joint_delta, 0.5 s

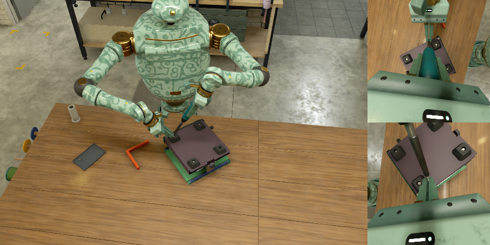R joints 88 40 -93 104 -97 58 -49, 473 -44 176, 1 61 -79, 100 0 1, 3. L joints 85 32 -60 105 127 -106 1, 472 51 315, 2 -48 -88, -97 19 -12, 31. Torso joints 310. Base. Camera 1527 -39 1385, -68 4 -73, 9 100 -3

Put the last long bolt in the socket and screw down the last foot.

R362543597475658399326498 L486494518498504479402490 B500500500
